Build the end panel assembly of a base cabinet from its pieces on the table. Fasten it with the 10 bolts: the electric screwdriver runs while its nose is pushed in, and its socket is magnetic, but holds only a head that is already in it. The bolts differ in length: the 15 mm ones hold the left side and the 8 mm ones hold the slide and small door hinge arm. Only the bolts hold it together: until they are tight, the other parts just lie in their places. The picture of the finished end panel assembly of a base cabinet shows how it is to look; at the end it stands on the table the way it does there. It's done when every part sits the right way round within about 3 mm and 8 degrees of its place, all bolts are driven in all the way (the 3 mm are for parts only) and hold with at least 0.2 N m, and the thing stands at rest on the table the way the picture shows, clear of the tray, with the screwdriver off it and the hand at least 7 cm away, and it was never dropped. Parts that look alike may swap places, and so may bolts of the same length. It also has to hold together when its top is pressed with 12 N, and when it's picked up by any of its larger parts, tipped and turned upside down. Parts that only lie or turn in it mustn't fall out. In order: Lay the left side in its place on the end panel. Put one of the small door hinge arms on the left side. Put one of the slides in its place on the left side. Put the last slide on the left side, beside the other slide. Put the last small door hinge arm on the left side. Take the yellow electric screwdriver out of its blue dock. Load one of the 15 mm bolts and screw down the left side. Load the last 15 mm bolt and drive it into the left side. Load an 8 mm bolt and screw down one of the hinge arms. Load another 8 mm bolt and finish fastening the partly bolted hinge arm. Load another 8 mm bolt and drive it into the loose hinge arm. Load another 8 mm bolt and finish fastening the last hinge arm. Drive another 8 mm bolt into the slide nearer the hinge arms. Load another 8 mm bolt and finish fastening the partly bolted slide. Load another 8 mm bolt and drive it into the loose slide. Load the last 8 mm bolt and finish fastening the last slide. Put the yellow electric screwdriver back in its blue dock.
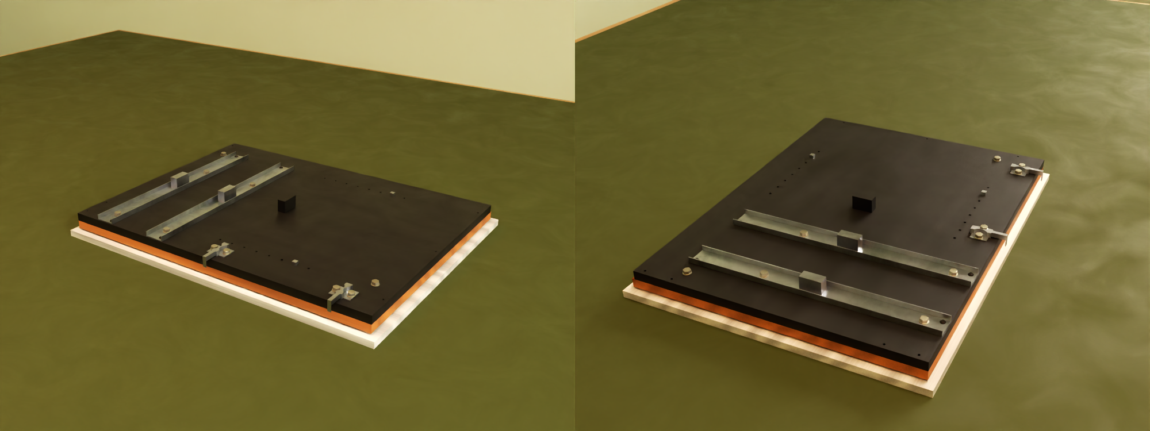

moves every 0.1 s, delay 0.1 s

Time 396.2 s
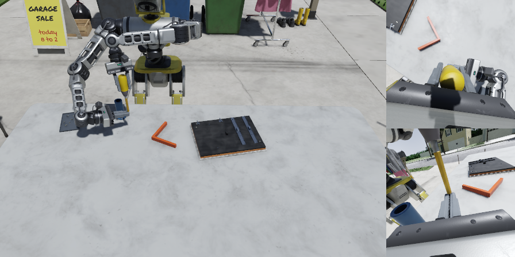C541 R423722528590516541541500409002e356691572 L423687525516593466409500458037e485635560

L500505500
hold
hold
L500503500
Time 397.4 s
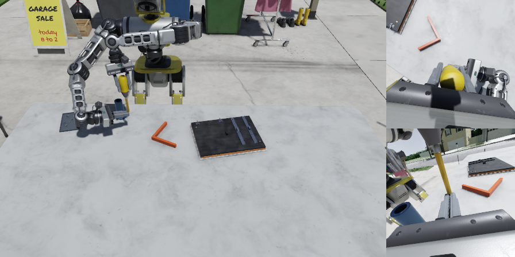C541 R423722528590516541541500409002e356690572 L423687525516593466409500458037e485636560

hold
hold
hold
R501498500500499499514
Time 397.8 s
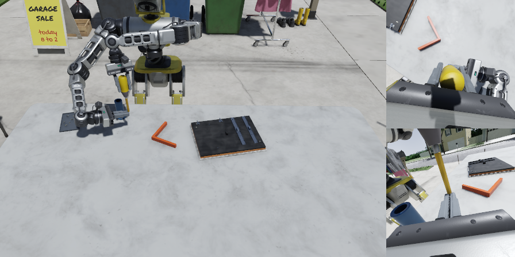C541 R423722528590516541541500409002e356690572 L423687525516593466409500458037e485636560

R501498500500499499512 L500503500
hold
hold
L500497501
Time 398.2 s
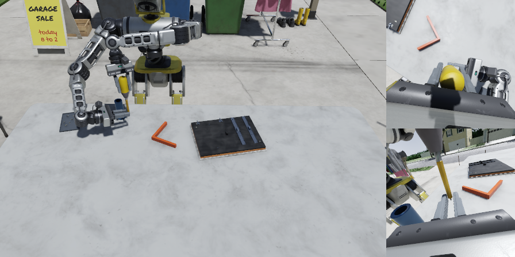C541 R423720527590515541542499409014e357690571 L423689525515593466409500458037e485636560

R499502501 L500495501
R499501501 L500493500
R498500499 L500491500
R493499497 L504491500500501500500
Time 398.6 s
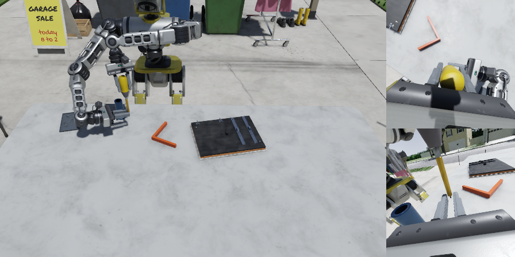C541 R423721528590515542542500409014e357690571 L423687525516593466409500458037e485635560

R485498494501501501500 L514491500500502500500
R476498494502501506495 L529493500500503500500e532491497
R467499500504502514500 L544495501500504500500
R460501507506505524500 L553497502500505500500
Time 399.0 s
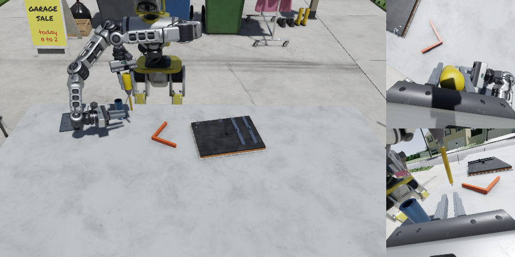C541 R416720525589518541541503409009e356688571 L430684525515593465408500461037e493633559

R452505511508508533500 L552498501501506500500
R448507513508511537500e459464523 L550499500501506500500
R449508513507514536500 L550502499500506499500
R450509513506516535500 L551505499500506499500
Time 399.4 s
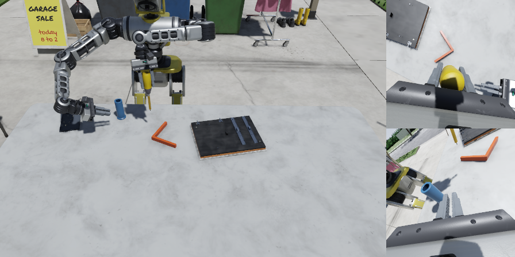C541 R393723530574558533518530406008e335672581 L455684525511593464405499470037e523633562

R449511514504518534500 L551507499500506500500
R447511514502520533500 L551507500501506500500
R444510515500522534500 L552507502501506499500
R443510515497524533500 L552509502500506500500
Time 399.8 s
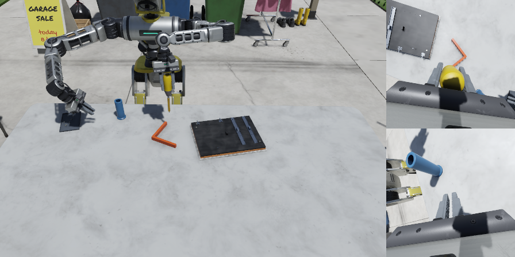C541 R374727535548585521480534408008e327665591 L475686525508593464402500478037e540637568

R445511516495524530500 L551512500500505500500
R449511515494521525500 L549515498500505500500
R453510513495515518500 L545517500500505499500e530513532
R462509511497509511500 L536517502500504499500
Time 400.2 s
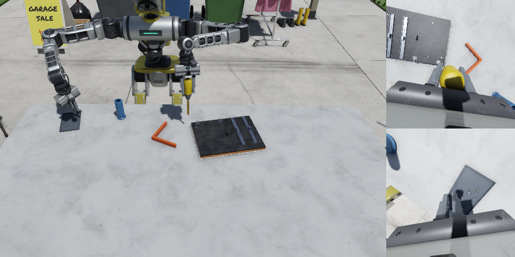C541 R350732542510599504439510422008e320661606 L498692525504593463401499487037e558644582

R478506507498504505500 L521516502500503500500
R491503503 L509514500
L503509500
R499500500 L501503500
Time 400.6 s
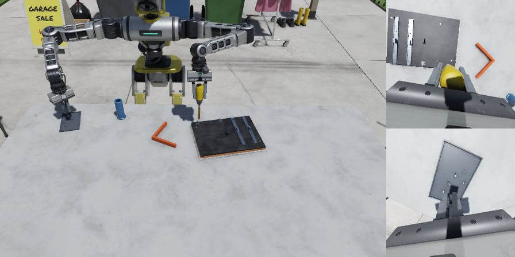C541 R338735545500600500432500427008e318661612 L509700526503593463400500492037e565649590

hold
hold
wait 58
L500500500
L500502500
